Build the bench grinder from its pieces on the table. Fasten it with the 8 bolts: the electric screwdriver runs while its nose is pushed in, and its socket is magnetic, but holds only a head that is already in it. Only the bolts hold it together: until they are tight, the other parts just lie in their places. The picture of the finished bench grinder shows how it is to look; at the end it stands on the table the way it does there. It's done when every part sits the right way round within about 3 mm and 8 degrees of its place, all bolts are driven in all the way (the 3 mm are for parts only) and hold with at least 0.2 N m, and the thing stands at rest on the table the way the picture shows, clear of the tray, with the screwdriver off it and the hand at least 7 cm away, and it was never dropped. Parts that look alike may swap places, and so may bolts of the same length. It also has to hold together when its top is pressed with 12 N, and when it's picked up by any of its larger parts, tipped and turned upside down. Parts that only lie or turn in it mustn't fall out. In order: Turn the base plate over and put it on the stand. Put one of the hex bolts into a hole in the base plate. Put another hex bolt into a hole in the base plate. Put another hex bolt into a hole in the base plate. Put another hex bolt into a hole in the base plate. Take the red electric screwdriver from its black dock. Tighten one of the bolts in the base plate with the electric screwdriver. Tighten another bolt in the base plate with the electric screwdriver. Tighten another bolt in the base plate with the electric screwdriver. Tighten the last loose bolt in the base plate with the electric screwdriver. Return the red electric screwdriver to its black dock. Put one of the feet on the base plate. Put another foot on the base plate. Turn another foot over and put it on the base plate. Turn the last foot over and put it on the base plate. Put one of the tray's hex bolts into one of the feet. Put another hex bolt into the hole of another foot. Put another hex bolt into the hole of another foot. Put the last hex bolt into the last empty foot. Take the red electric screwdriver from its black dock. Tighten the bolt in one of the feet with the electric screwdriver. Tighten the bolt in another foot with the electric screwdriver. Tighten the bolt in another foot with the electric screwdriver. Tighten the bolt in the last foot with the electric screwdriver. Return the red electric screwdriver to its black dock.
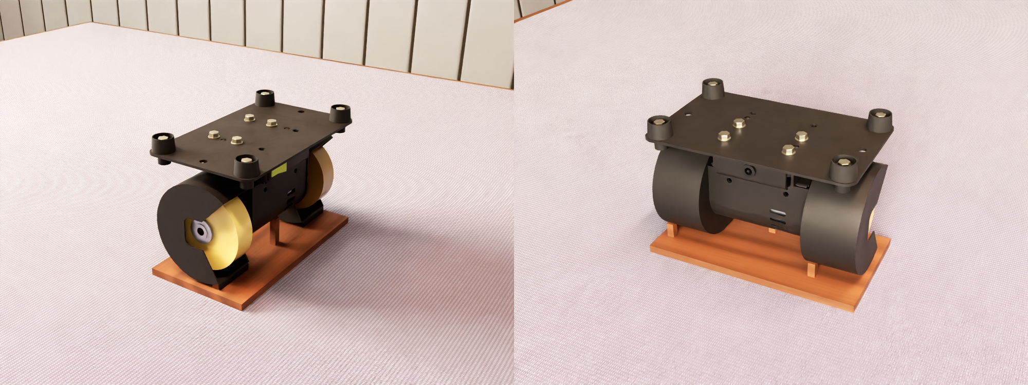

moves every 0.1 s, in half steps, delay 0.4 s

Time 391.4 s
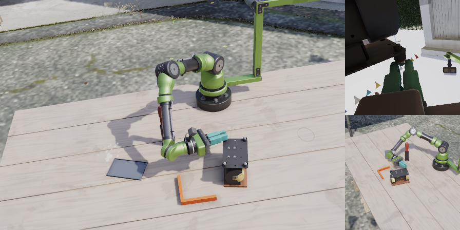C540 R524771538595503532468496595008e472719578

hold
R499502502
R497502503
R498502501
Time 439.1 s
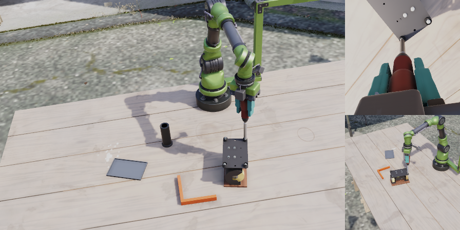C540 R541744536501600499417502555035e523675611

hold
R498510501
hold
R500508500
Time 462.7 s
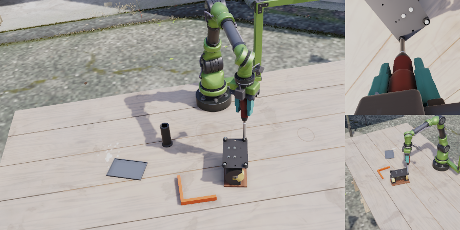C540 R541743536500600499417501556035e523675612

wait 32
R500494500
R498490499
R498492499
R500496500
hold
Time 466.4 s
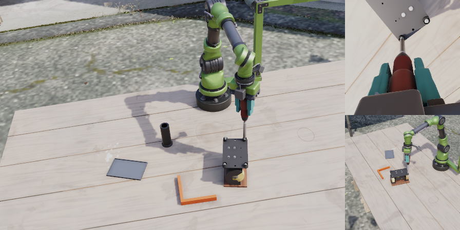C540 R541743536500600500417500556035e523675612

hold
hold
hold
hold
hold
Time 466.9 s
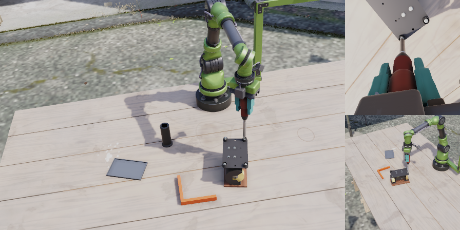C540 R541742536500600500417501555035e523675612

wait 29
R495496503
R490494505
R485492508
R486492506500498500500
R491494503
hold
hold
hold
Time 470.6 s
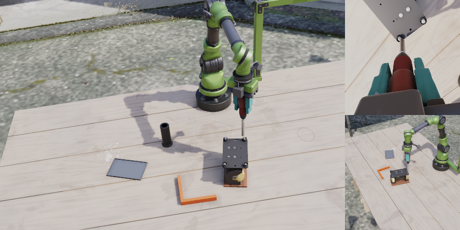C540 R539741537500600500417501555035e523675613

hold
hold
hold
hold
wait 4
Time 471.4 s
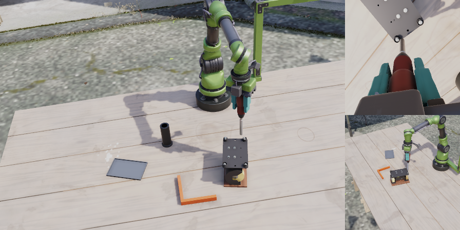C540 R538740538500600500416501555035e522675614

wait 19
R502500499
R511504493
R518508489
R513510491
R503510497
R500510500
R499510502
R500512500
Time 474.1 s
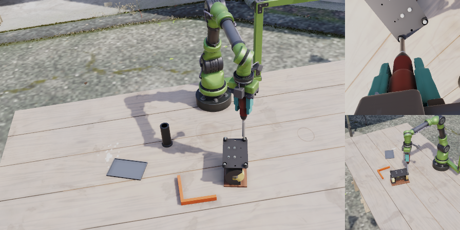C540 R541742536500600500416500555035e523675612

R502510501
hold
R504508501
R504508499
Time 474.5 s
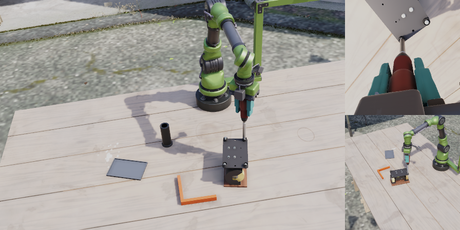C540 R541744536501600499416501555035e523675611

R504508499
R504508501
hold
hold
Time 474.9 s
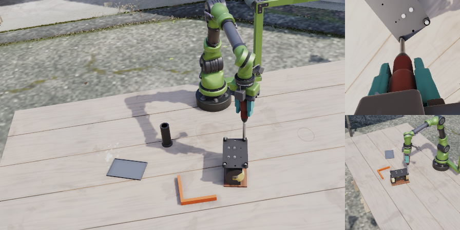C540 R541744536500600500416500555035e523675611

hold
R502508501
hold
R501510502
hold
R501508502
hold
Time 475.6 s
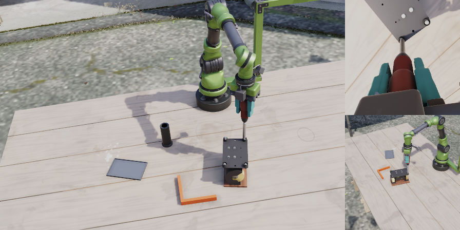C540 R541744536499600500416500555035e524676611

hold
hold
R499508502
hold
R500510500
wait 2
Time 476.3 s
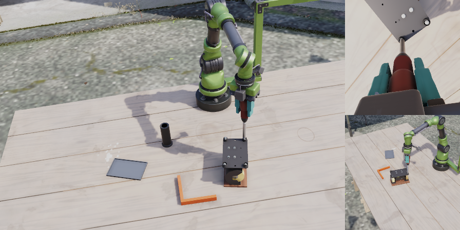C540 R541744536500600499416500555035e523675611

R502508499
hold
hold
R504510501
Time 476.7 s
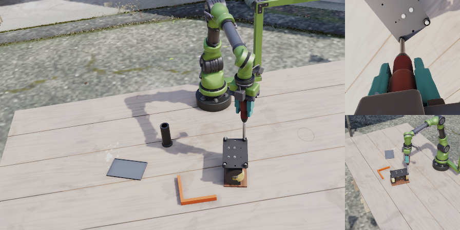C540 R541744536500600499416500555035e523675611

R503508503
hold
R501508502
R501510504
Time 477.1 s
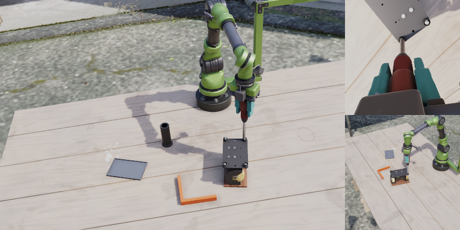C540 R541744536500600500416500555035e524676611

hold
R502508501
hold
R502510501
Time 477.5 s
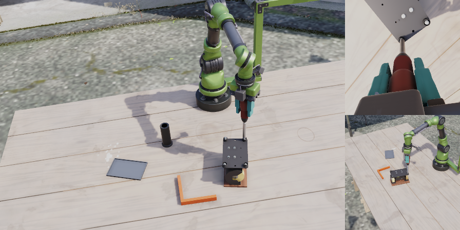C540 R541744536500600499416500555035e524675611

hold
hold
hold
hold
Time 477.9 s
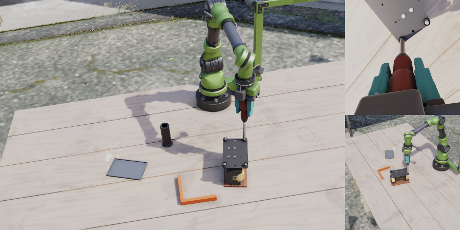C540 R541744536500600499416500555035e523675611

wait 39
R502508501
hold
R504508501
hold
hold
hold
hold
hold
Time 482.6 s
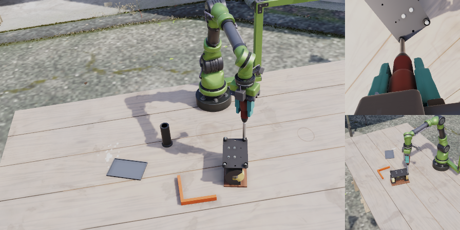C540 R541744536499600499416500555035e524675611

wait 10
R504508501
hold
hold
R506508502
hold
hold
hold
R504506501
hold
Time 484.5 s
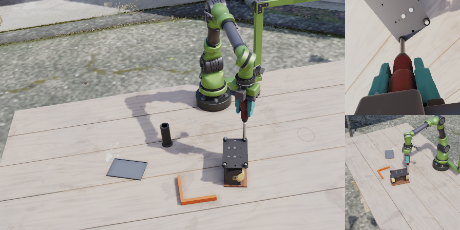C540 R541744536499600499416499555035e524675611

R504508501
hold
hold
hold
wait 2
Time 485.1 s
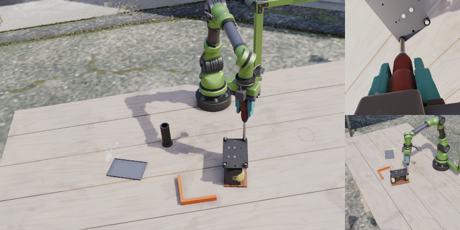C540 R541744536499600499416500555035e524675611

hold
hold
hold
R502506501
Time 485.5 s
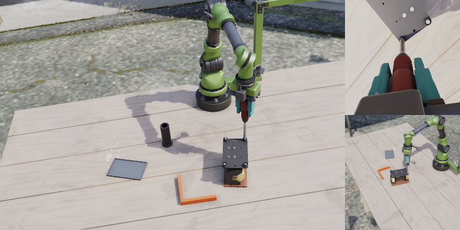C540 R542744536500600499416500555035e524675611

R502508501
hold
hold
hold
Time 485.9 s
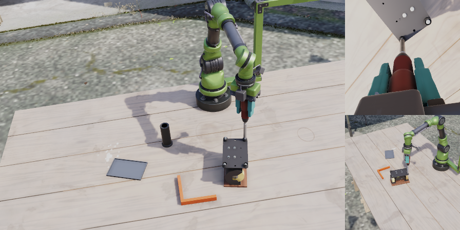C540 R542744536500600499416500555035e524675611

R499508502
hold
hold
hold
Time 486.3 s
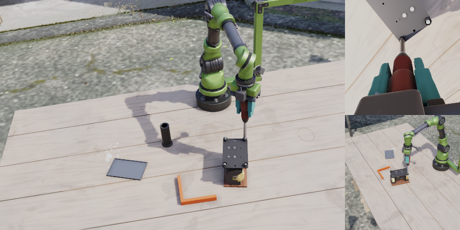C540 R542745536500600499416500555035e524676611

hold
hold
hold
R502506501
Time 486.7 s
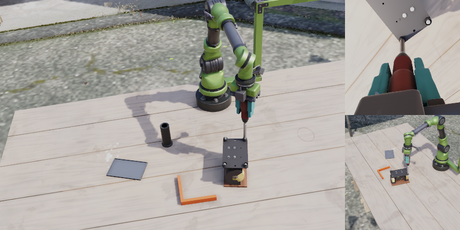C540 R541745536500600499416501555035e524675611

hold
hold
hold
hold
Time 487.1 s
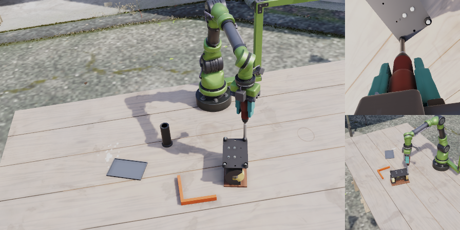C540 R541745536500600499416501555035e524675611

hold
hold
hold
hold
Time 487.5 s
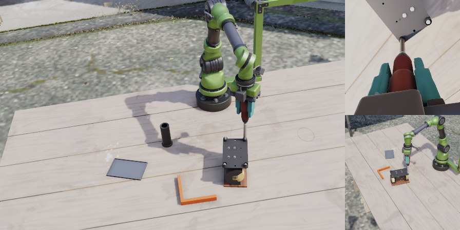C540 R542745536500600499416500555035e524676611

hold
hold
hold
hold
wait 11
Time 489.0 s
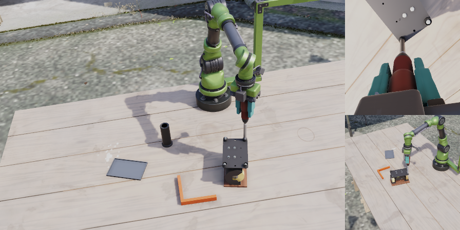C540 R542745536500600499416500555035e524676611

hold
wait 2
R499508502
R498508501
R498508501
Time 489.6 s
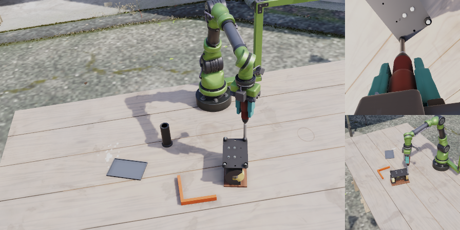C540 R542745536500600499416500555035e524676611

R498510501
hold
R498510501
hold
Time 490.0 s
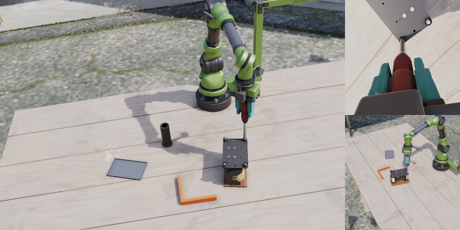C540 R541745536501600499416501555035e524675611

R499510502
R499510502
hold
R498510501
